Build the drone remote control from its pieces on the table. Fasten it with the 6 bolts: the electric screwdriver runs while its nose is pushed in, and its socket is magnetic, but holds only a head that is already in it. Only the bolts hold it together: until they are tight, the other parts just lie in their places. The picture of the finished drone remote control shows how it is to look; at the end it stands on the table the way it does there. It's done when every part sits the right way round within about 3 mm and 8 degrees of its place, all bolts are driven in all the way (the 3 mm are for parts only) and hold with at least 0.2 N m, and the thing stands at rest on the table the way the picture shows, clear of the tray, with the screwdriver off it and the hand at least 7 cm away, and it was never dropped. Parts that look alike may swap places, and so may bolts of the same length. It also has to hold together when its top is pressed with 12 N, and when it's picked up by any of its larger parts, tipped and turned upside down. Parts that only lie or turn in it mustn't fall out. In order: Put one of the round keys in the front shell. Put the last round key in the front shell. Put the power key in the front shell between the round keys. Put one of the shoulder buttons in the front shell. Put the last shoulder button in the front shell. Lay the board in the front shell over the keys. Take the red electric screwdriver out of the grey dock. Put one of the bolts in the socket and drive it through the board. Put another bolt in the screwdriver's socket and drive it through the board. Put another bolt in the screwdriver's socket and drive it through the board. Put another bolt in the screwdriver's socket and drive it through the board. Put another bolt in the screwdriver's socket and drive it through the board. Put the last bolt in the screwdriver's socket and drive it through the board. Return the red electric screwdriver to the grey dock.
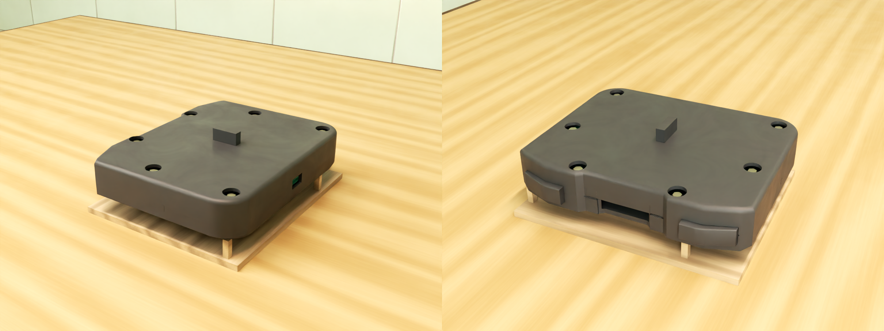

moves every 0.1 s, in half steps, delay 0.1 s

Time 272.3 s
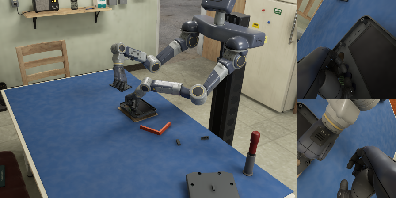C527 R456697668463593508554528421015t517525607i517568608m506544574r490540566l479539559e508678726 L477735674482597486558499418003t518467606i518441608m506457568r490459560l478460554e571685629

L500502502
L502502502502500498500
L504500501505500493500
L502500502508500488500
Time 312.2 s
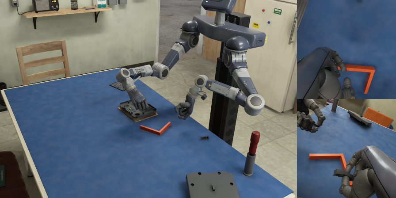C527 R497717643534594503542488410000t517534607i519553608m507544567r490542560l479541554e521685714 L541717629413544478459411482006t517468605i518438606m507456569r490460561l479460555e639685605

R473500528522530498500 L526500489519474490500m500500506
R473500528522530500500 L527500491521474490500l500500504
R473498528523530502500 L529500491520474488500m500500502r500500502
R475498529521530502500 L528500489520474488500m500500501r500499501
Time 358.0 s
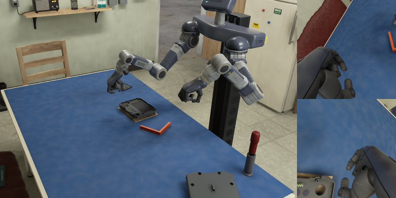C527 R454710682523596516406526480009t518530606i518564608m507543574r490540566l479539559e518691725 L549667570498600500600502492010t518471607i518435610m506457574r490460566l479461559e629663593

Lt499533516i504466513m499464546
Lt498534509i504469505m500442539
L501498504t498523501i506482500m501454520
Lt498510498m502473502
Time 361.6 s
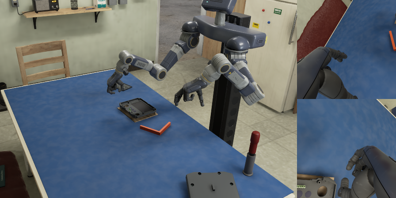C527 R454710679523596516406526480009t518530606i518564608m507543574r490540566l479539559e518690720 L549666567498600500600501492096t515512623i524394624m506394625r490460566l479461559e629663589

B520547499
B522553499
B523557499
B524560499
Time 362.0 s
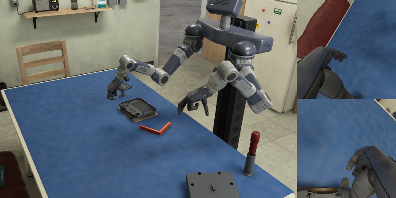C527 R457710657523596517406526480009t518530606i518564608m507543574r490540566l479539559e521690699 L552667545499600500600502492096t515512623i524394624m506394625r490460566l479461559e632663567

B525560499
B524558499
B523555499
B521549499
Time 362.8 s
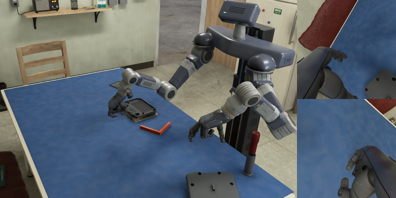C527 R465710609523596517405526481009t518530606i518564608m507543574r490540566l479539559e529690652 L559668497498600501600502491096t515512623i524394624m506394625r490460566l479461559e638663519

hold
hold
hold
hold
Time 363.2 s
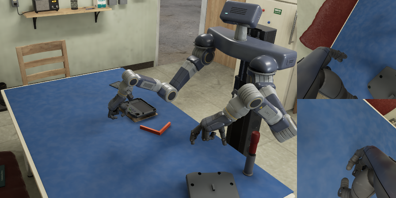C527 R465710606523596517405526481009t518530606i518564608m507543574r490540566l479539559e529690648 L559667494498600500600502491096t515512623i524394624m506394625r490460566l479461559e639663516

hold
hold
hold
hold
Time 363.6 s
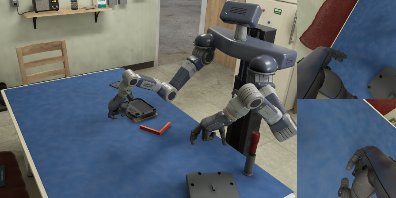C527 R465710606523596517405526481009t518530606i518564608m507543574r490540566l479539559e529690648 L559667493498600500600502491096t515512623i524394624m506394625r490460566l479461559e639663516

hold
hold
hold
hold
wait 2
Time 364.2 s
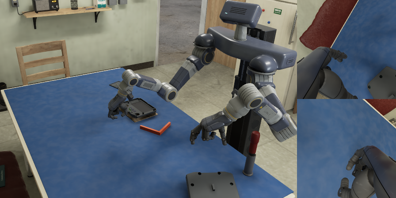C527 R465710606523596517405526481009t518530606i518564608m507543574r490540566l479539559e529690648 L559667494498600500600502491096t515512623i524394624m506394625r490460566l479461559e639664516

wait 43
L501500504t500492501i500504501m500505500
L505512503t500484501i500512501m500513500
L507528505500498498500t500485501i500513501
L512546508501496496500t500488500i500511500m500512500
L514556510503494495500t500487500i500510500m500512500
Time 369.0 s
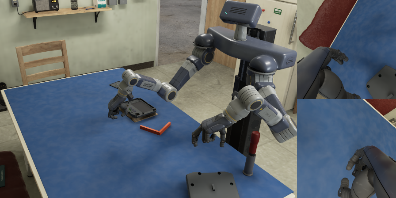C527 R465710606523596517405526481009t518530606i518564608m507543574r490540566l479539559e529690648 L560670494499600500600501492078t515498624i524406626m506405625r490460566l479461559e639666516

L517562505504494497500t500486500i500511500m500512500
L521564502506494497500t500486500i500511500m500512500
L521566504508494499500t500490500i500511500m500512500e522538520
L520568507508494499500t500491500i500512500m500512500
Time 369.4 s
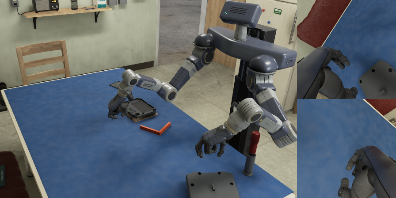C527 R465710606523596517405526481009t518530606i518564608m507543574r490540566l479539559e529690648 L563684494502600504600498496049t515483625i524419626m506419625r490460566l479461559e643675520

L520568508508494500500t500492500i500513500m500512500
L518568509508494500500t500498499i500503499m500501499
L518568507510496500500t500495499i500503499m500502499r500500497l500499498
L518568507513496502500t500494499i500502499m500502499l501500497
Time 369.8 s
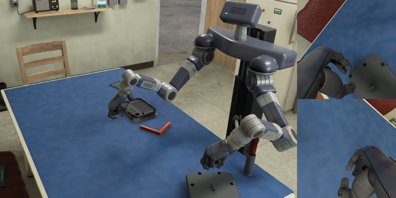C527 R465710606523596517405526481009t518530606i518564608m507543574r490540566l479539559e529690648 L568699496502599510600498501026t515473624i524432626m506432625r490460566l479461559e648685526

L520570507511494502500m500504500r500500497l501500497
L518568509511496502500r500500497l500500498e512532532
L514558512509496502500i500502500r500500497l500499498
L508546511504498501500t500499500m500501500
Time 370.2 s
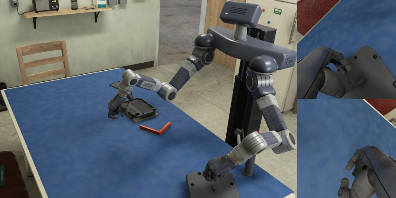C527 R465710606523596517405526481009t518530606i518564608m507543574r490540566l479539559e529690648 L571715497500598519600499504019t515468623i524434625m506434624r490460562l479461556e650693533

L504534509502500502500m500502500r500499498l500499498
L501526508t500504501i500499501m500500501r500500504l500500503
L500518508
L499512506
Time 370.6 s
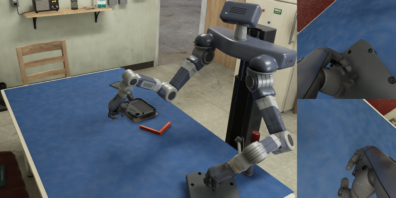C527 R465710606523596517405526481009t518530606i518564608m507543574r490540566l479539559e529690648 L572724499499598522600500505018t515468624i524435625m506435625r491459561l479460555e651697538

L499506504r500500502l500500502
Lr500500502
hold
Ll500501501
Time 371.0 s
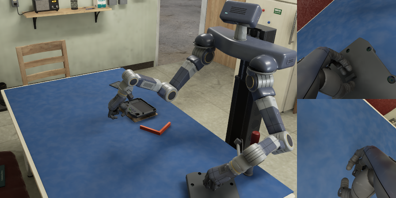C527 R465710606523596517405526481009t518530606i518564608m507543574r490540566l479539559e529690648 L572726500499598522600500505022t515471624i524434626m506435625r491460566l479460559e650698539

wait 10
L501502504
L499504504500498498500
L499508504
L499510504500500500500
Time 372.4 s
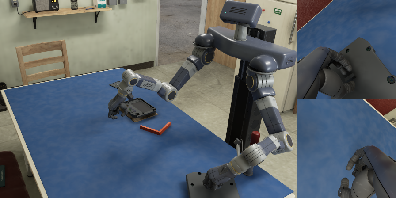C527 R465710606523596517405526481009t518530606i518564608m507543574r490540566l479539559e529690648 L572726500499598522600500505022t515471624i524434626m506435625r491460566l479461559e650698539

L501510504
L501506504
hold
hold
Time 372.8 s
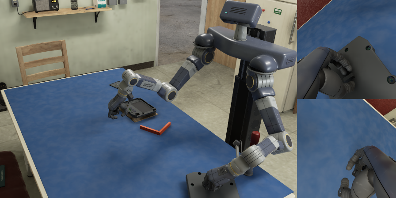C527 R465710606523596517405526481009t518530606i518564608m507543574r490540566l479539559e529690648 L572728500499598522600500505022t515471624i524435626m506435625r491460566l479461559e650699540

Lt500495500i500506500m500505500
hold
Lt500495500i500507500m500505500
Lt500495500i500507499m500505500
Lt500496500i500507499m500505500
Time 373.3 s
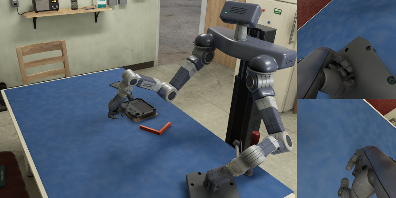C527 R465710606523596517405526481009t518530606i518564608m507543574r490540566l479539559e529690648 L571728500499598522600500506013t515467624i524439626m506439625r491460566l479461559e650699540

L503502504t500495500i500507500m500505500
Lt500495500i499500500m500506500
Lt500498499i499502499m500502499
Lt500492497i499504498m500503498r500500499l500500499
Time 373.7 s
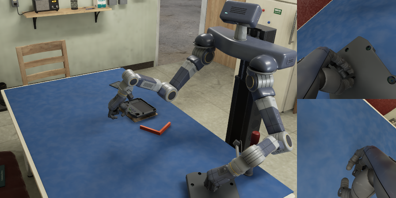C527 R465710606523596517405526481009t518530606i518564608m507543574r490540566l479539559e529690648 L571728500499598522600500505005t515464625i524444626m506444626r491460566l479461559e650699539

Lt501486494i499508497m499506496r500500497l501500497
Lt501484494i498508497m499508496
Lt501484494i498509497r500500497l501499497
Li498508497r499500497l501500497
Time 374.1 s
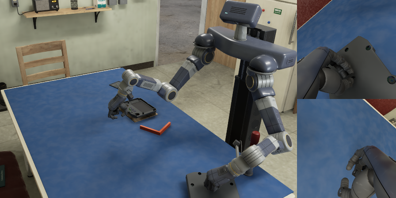C527 R465710606523596517405526481009t518530606i518564608m507543574r490540566l479539559e529690648 L572728500499598522600500505003t515463624i524445625m506444625r491460564l479461557e650699540

Ll500500498
Lr500500497l500500498
Lr500499497l500500498
Ll500499498
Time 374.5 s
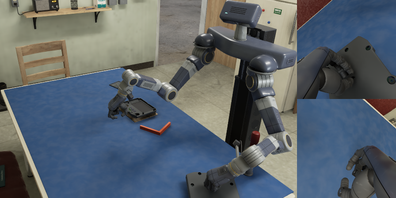C527 R465710606523596517405526481009t518530606i518564608m507543574r490540566l479539559e529690648 L572728500499598522600500505003t515463624i524445625m506445625r490460561l479461554e650699540

Lr500499498l500499498
Lr500499498
Ll500499499
Lr500499499
Ll500499499
Lr499499499
Lr499499499
hold
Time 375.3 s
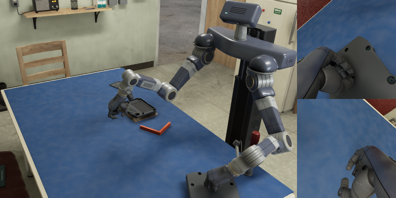C527 R465710606523596517405526481009t518530606i518564608m507543574r490540566l479539559e529690648 L572728500499598522600500505003t515463624i524445625m506445625r490457556l478458551e650699540

hold
hold
hold
hold
hold
hold
hold
hold
hold
hold
hold
hold
hold
hold
hold
hold
hold
hold
hold
hold
hold
hold
Lt501485495
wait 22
L503498504
L503494506
L503488506
L501480504
L500472502m500507497
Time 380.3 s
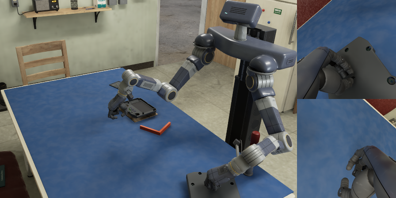C527 R465710606523596517405526481009t518530606i518564608m507543574r490540566l479539559e529690648 L572727500499597522600500505003t515463624i524445625m506445625r490457556l478458551e650699540

L501470504
L503464504e505484485
L503456504502498500500
L507446503504492497500
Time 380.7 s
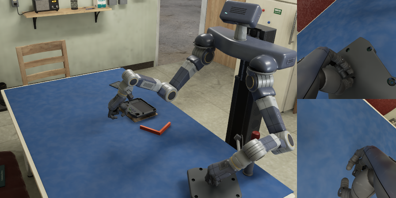C527 R465710606523596517405526481009t518530606i518564608m507543574r490540566l479539559e529690648 L572720501499598522600500506003t515463624i524445625m506444625r490457556l478458551e651697538

L513438502503486493500
L516440499504480489500
L518444499504474487500
L520448500506472487500
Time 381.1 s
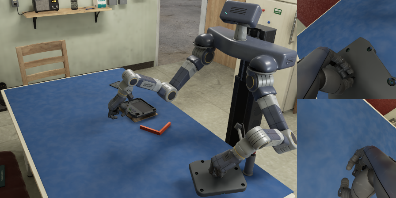C527 R465710606523596517405526481009t518530606i518564608m507543574r490540566l479539559e529690648 L575708500502597525598493518003t515463624i524445625m507444626r490457556l478458551e652693534

L523448502508470486500e510472480
L521448502508468486500
L517450505505466485500
L515454505506468487500t502485495
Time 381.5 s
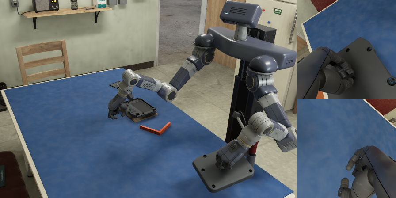C527 R465710606523596517405526481009t518530606i518564608m507543574r490540566l479539559e529690648 L579698500505595530590482540003t515463624i524445625m507444625r490457556l478458551e654687530

L515458505506472489500m499508496
L515462505506478489500e505466483
L511468504504482491500e509464482
L507478503501490496500
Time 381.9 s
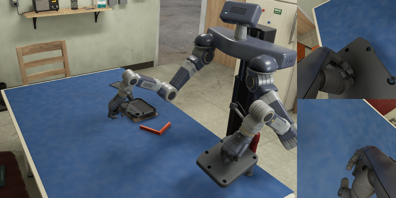C527 R465710606523596517405526481009t518530606i518564608m507543574r490540566l479539559e529690648 L582689501507593535578473556003t515463624i524445625m506445625r490457556l478458551e655681526

hold
L501496504500500500500
hold
hold
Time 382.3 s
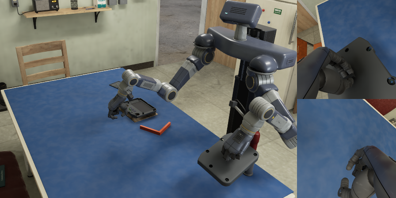C527 R465710606523596517405526481009t518530606i518564608m507543574r490540566l479539559e529690648 L583688501507593536576472558003t515463624i524445625m506445625r490457556l478458551e656678525

hold
hold
hold
hold
B499496500
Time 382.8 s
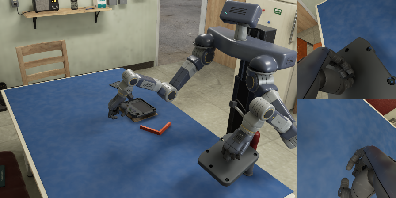C527 R465710606523596517405526481009t518530606i518564608m507543574r490540566l479539559e529690648 L583688501507593536576472558003t515463624i524445625m506445625r490457556l478458551e656679525

B498491500
B496485500
B495480500
B494474501
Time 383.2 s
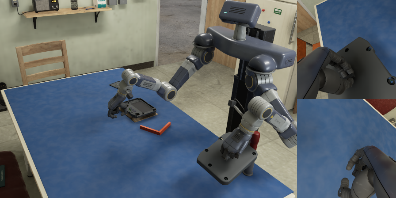C527 R464710609523596517405526481009t518530606i518564608m507543574r490540566l479539559e528690652 L582688504507593536576472558003t515463624i524445625m506445625r490457556l478458551e655679529

B492469501
Lm500507497 B491464500
B490459500
B489454501
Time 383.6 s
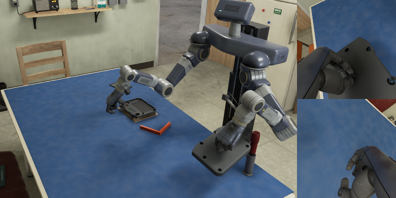C527 R460710622523596517405526481009t518530606i518564608m507543574r490540566l479539559e524690665 L578688517507593536576472558003t515463624i524445625m506444625r490457556l478458551e651679542

B488450501
B487447500
B486443500
Lm499508496 B485440501
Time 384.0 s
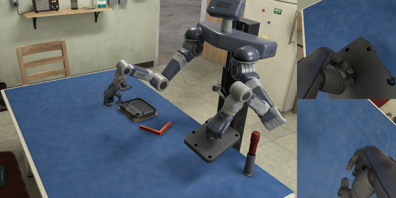C527 R454710643523596517405526481009t518530606i518564608m507543574r490540566l479539559e517690686 L572688539507593536576472559003t515463624i524445625m507444625r490457556l478458551e645679563

B485437501
B484434501
B483432501
B483431500
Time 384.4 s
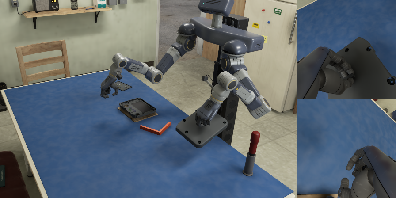C527 R446710670523596517406526481009t518530606i518564608m507543574r490540566l479539559e509690713 L564688566506593536576472559003t515463624i524445625m506444625r490457556l478458551e637679590

B483430500
B482429501
B482428501
B483429501
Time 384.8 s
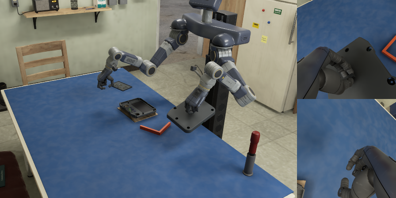C527 R436710700523596517406526480009t518530606i518564608m507543574r490540566l479539559e500690743 L555688596506593536576472559003t515463624i524445625m506444625r490457556l478458551e628679621

B483430501
B483431501
B483432501
B484434501
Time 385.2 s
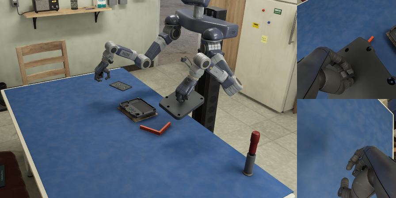C527 R427710730523596517406526480009t518530606i518564608m507543574r490540566l479539559e491690773 L546688626506593536576472559003t515463624i524445625m506444625r490457556l478458551e619679651

B485436500
B485439500
B486443501
B487446501
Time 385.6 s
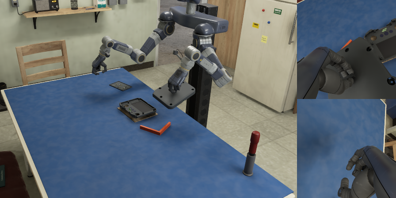C527 R418710758523596517406526480009t518530606i518564608m507543574r490540566l479539559e482690801 L537688654506593536576472559003t515463624i524445625m506444625r490457556l478458551e610679679

B488450500
B488455500
B490459501
B491463501
